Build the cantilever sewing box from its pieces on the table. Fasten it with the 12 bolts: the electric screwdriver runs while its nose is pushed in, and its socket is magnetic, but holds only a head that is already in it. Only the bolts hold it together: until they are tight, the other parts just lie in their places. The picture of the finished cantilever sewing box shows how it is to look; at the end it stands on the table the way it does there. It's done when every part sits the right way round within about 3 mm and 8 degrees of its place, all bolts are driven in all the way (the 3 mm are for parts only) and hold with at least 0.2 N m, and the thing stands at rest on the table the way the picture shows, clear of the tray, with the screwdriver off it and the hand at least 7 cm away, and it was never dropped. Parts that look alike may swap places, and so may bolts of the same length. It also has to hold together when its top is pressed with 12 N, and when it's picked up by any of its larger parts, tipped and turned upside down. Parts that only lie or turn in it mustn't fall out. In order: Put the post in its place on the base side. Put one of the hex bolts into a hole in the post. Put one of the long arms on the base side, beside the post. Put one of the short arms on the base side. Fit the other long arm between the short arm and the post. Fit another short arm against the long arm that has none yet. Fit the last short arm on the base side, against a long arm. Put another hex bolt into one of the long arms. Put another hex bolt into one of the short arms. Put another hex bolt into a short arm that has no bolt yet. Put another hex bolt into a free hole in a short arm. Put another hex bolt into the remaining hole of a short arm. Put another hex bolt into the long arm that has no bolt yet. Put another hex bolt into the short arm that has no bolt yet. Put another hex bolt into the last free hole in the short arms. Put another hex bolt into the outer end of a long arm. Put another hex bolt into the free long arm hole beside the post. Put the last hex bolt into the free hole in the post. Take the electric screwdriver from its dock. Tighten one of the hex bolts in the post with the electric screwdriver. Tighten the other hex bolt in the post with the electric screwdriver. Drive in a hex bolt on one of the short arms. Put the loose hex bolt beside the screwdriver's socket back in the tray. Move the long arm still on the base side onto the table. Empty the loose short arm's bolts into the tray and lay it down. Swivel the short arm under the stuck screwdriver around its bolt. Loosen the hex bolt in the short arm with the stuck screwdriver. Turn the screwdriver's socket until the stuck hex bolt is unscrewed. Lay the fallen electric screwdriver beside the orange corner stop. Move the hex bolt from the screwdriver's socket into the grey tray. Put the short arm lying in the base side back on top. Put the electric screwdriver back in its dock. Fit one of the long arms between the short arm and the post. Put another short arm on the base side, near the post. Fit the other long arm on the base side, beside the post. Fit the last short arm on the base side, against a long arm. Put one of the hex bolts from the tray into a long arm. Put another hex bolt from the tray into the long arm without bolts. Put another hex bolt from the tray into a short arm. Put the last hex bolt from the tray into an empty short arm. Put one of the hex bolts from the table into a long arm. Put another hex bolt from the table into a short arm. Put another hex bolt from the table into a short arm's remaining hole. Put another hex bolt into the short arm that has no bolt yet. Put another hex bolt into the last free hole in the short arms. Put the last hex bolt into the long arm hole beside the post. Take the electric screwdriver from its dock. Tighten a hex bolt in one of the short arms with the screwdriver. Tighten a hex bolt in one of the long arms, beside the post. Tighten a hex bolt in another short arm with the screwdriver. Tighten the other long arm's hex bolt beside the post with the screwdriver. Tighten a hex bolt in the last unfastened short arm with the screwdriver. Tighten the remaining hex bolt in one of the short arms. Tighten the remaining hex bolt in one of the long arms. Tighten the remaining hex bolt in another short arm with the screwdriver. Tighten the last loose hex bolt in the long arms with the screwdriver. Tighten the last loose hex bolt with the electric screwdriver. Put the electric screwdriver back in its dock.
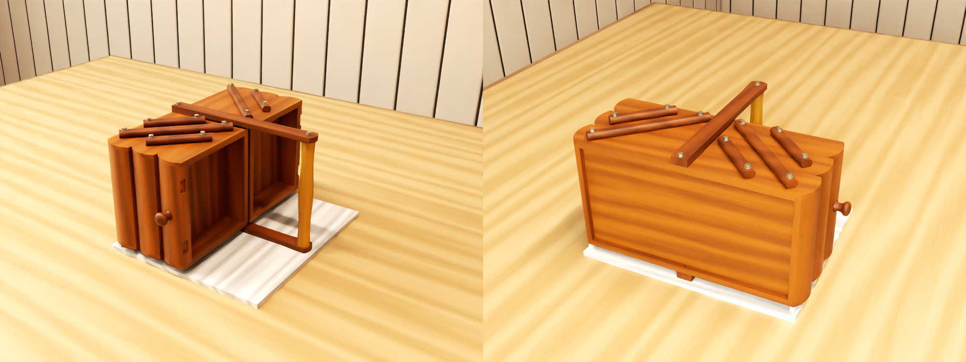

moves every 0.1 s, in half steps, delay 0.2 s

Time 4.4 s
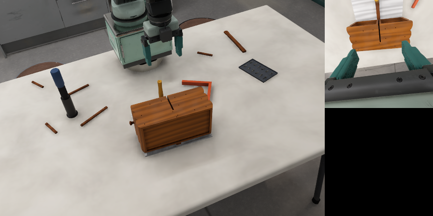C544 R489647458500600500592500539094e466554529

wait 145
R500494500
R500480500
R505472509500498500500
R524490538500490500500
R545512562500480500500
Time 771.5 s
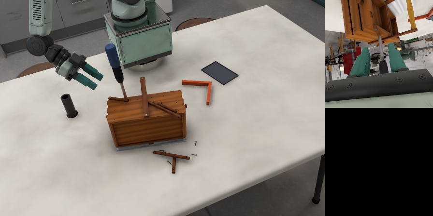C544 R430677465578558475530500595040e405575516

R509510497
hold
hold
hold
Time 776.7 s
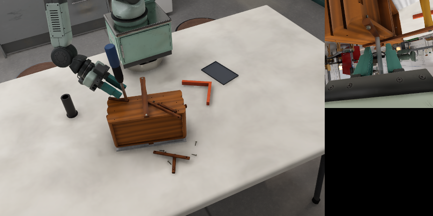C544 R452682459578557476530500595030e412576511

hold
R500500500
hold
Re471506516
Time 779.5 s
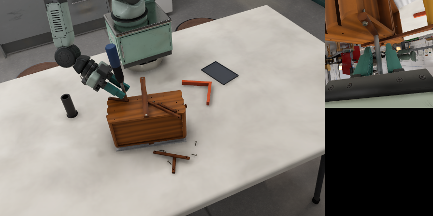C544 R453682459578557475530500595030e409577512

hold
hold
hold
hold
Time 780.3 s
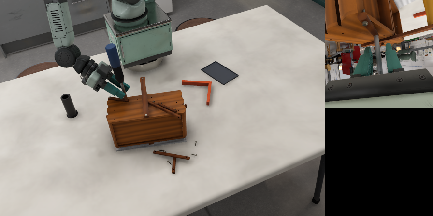C544 R453682459578557476530500595030e409577512

hold
hold
hold
hold
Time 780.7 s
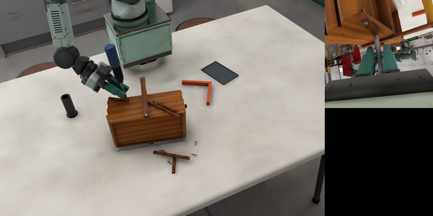C544 R453682458579557478530496595015e409577511

R500500500500500500485
hold
hold
hold
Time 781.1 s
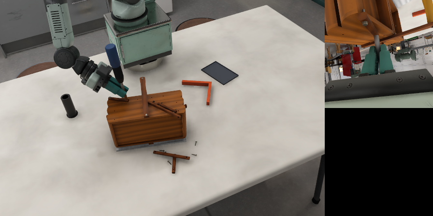C544 R453682458579557477530497595010e409577512

hold
hold
hold
hold
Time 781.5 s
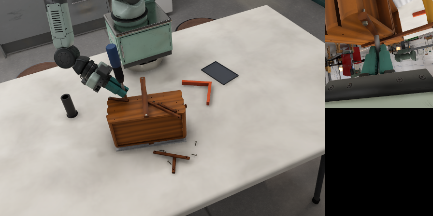C544 R453682458579557477530497595010e409577512

hold
Re477506511
hold
hold
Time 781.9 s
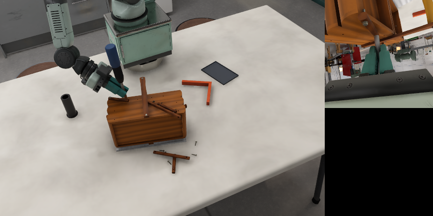C544 R453682458579557477530497595010e407577513

hold
hold
hold
hold
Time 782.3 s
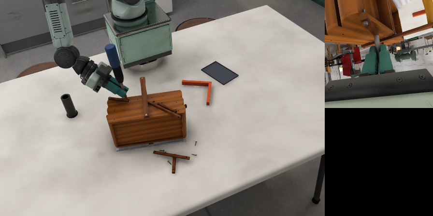C544 R453682458579557477530497595010e406578513

hold
hold
hold
hold
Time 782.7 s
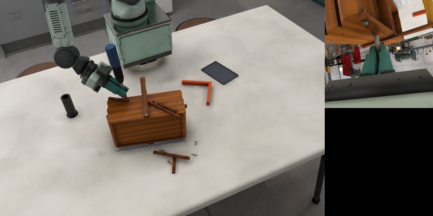C544 R453682458579557477530497595010e406578513

hold
hold
hold
hold
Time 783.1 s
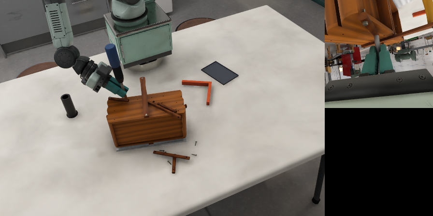C544 R453682458579558477530497595010e406578513

hold
R500500500501494499500
R501500501501486499500
R501500501501482499500
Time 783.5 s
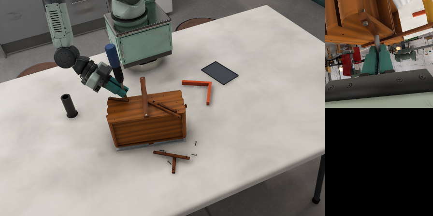C544 R453682458579558478529497596010e407578513

R500500503501480499500
R500500503501480499500
R503500503501480499500
R503500503504480499500
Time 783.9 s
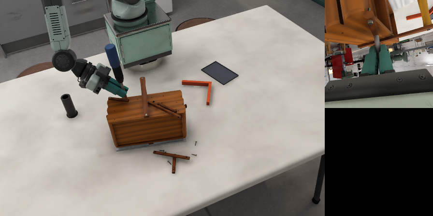C544 R453682458581558488516498599010e408580510

R503500503504480499500
R503500503504480499500
R501500504504482499500
R501500504506480500500
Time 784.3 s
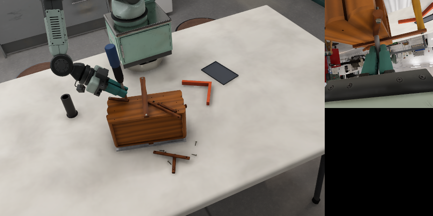C544 R453682459582558500501499600010e409583507

R501500504506480500500
R501500504506480500500
R501500504506482500500
R503500503506486500500
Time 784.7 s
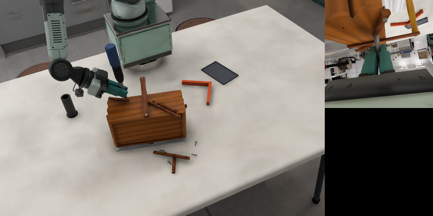C544 R453682459581558512486498599011e411585503

R503500503
hold
hold
hold
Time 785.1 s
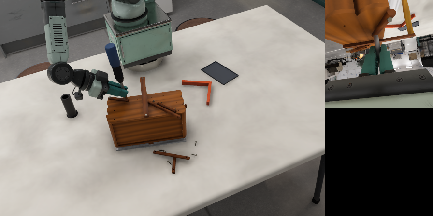C544 R453682459579558519478498598011e411587502

hold
hold
hold
hold
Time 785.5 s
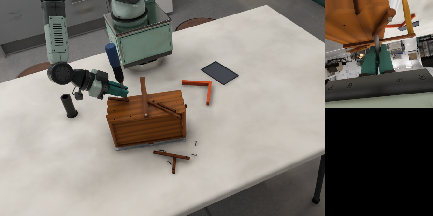C544 R453682459580558519478498598011e411587502

hold
Re461516514
hold
hold
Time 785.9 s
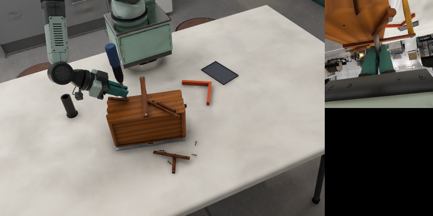C544 R453682460579558519478498598011e408588504

hold
R501500501506496500500
R501500501506488500500
R501500501504482502500
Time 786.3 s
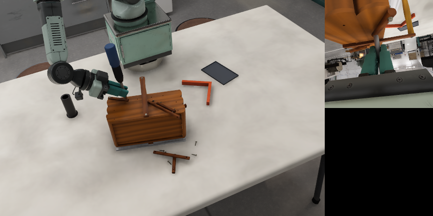C544 R453682460579558519478498598011e406589504

R501500501504480502500
R503500503506480500500
R503500503506480500500
R503500503504480502500
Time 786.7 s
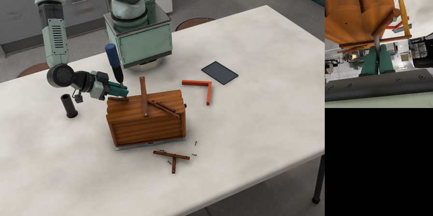C544 R453682460576558529465498594011e408591501

R501500501504480502500
R501500501504480502500
R500500503504480502500
R501500501504482502500
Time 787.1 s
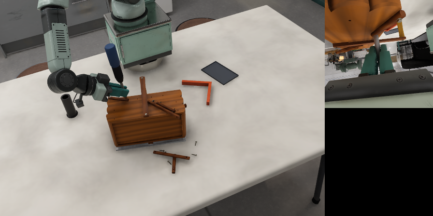C544 R453682460571557541451498587011e411594497

R501500501504482502500
R500500503504480502500
R500500503504480502500
R501500501504484504500
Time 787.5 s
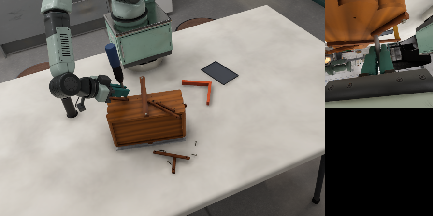C544 R453682461565557550440499580011e413597495

hold
R501500501504498502500
hold
hold
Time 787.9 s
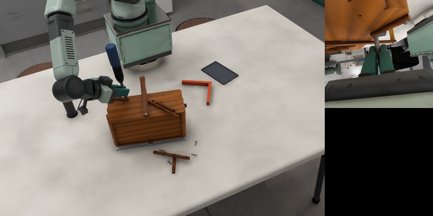C544 R453682461560558556432498574011e415599493

hold
hold
hold
hold
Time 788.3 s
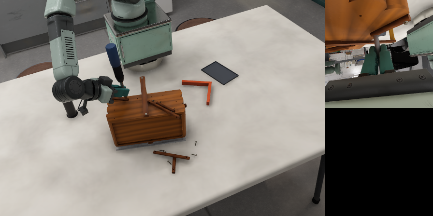C544 R453682461560557556432499574011e415599493

R503500500
hold
Re477514505
hold
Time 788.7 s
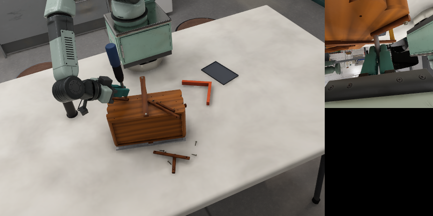C544 R453682461560557556432499574011e415599493

hold
hold
hold
hold
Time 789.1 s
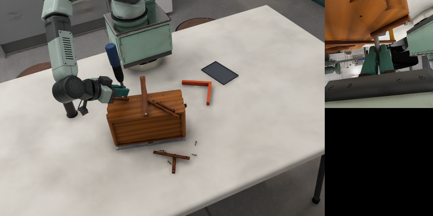C544 R453682461560557556432498574011e411600494

hold
hold
hold
hold
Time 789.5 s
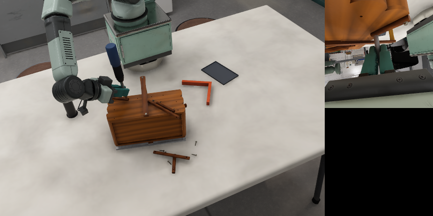C544 R453682461560557556432498574011e411600494

hold
hold
hold
hold
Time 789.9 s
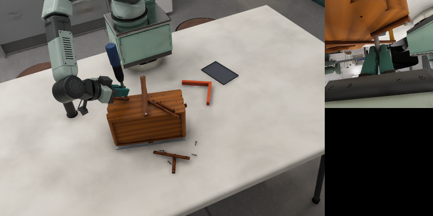C544 R453682461560557556432498574011e411600494

hold
hold
hold
hold
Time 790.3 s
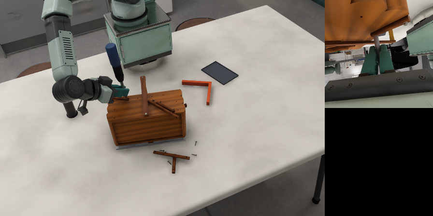C544 R453682461560557556432498574011e411600494

hold
hold
hold
hold
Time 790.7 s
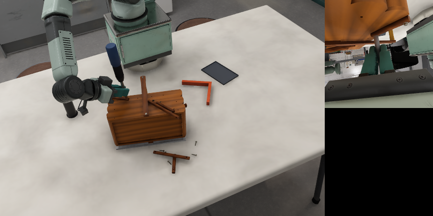C544 R453682461560557556432498574011e411600494

hold
hold
hold
hold
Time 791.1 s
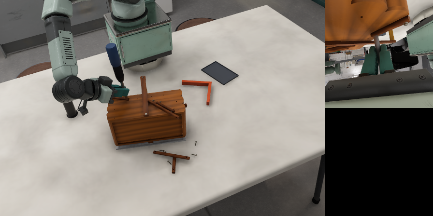C544 R453682461560557556432498574011e411600494

hold
hold
hold
hold
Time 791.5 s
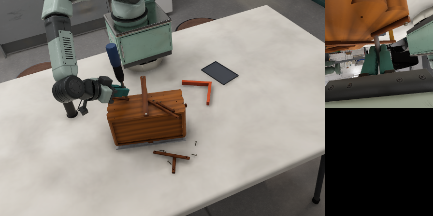C544 R453682461560557556432498574011e411600494

hold
R503500500503500503517
hold
hold
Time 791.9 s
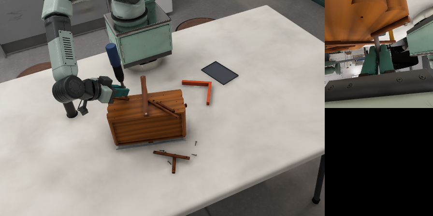C544 R453682461560557556432498574011e411600494

hold
R493498496
R482496484
R472496476
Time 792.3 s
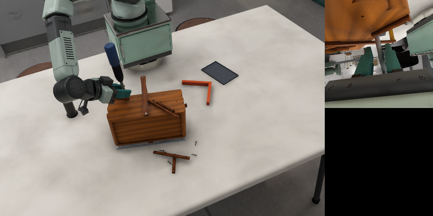C544 R453682461559557557432497574028e412601494

R467496473
R464496470
R463496469
R465496475500506500500
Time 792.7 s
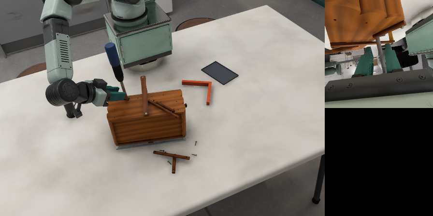C544 R447681456559557557432496574028e411606492

R471496483497514503500
R478496494496522507500
R487498504496528507500
R491498508494530505500
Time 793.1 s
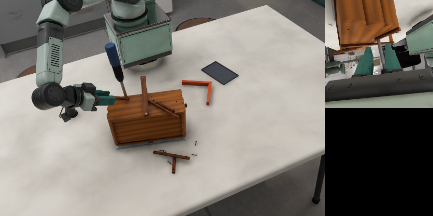C544 R440680451562559552438497578028e408606493

R493498510493528507500
R491498511493528507500
R491498511494530508500
R494498511494530508500
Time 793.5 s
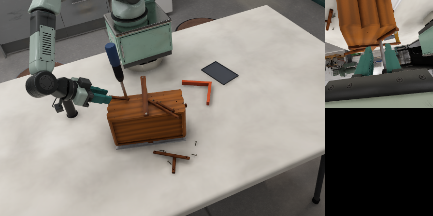C544 R438679453568564535456498590028e403596501

R494500511496528507500
R497502511497530508485
R502502511498530510500
R507504513500528511500
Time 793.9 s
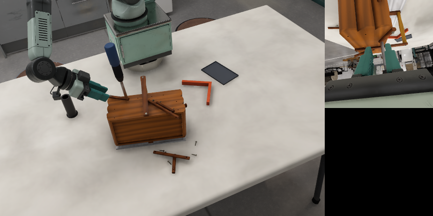C544 R436679455570569517478499597028e401586510

R507506513500528511500
R507504513500528511500
R507504513500528511500
R507506513500528511500
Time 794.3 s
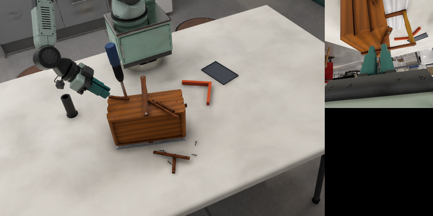C544 R438680458566575501500499600013e403578516

R507506513501526513500
R505508511501522510500
R503512509500516506500
R500510506498508504500
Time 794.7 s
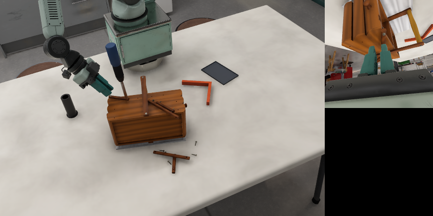C544 R439682461558581488521500598013e406571520

R501504501
hold
hold
hold
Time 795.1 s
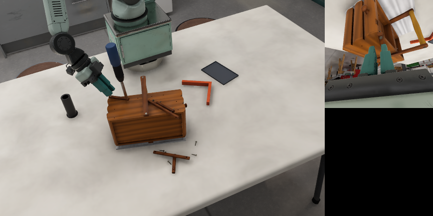C544 R439683462555582484526501597013e406571521

hold
hold
hold
hold
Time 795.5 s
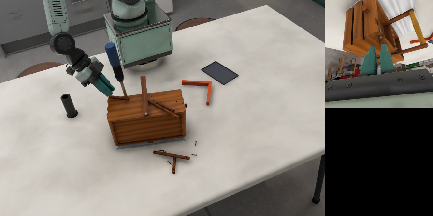C544 R439683462555582485526501597013e406571521

hold
hold
hold
hold
